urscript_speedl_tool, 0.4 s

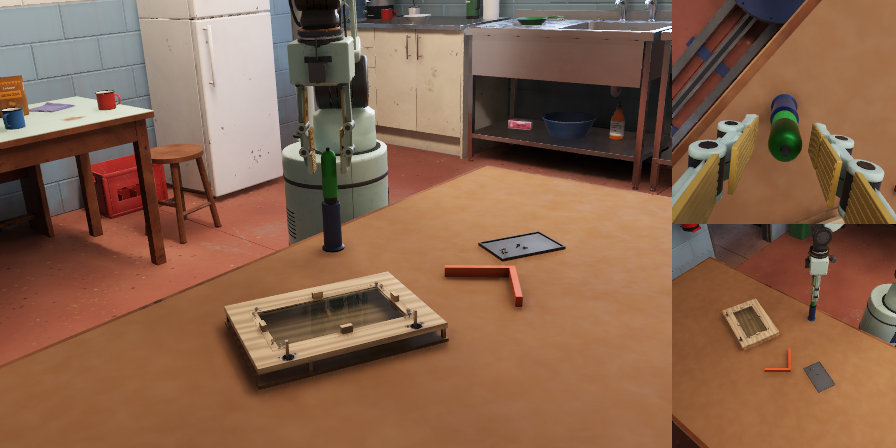R -36 378 1395, 0 100 1, 99 0 -16, 55. Base. Camera 574, -2 35 94, 100 5 0

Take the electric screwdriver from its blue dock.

speedl(in_tool([-0.001, 0.001, 0.121, 0.00, 0.00, 0.00]), a=5)
rq_move(175)
set_base([0.000, 0.000, 0.000])
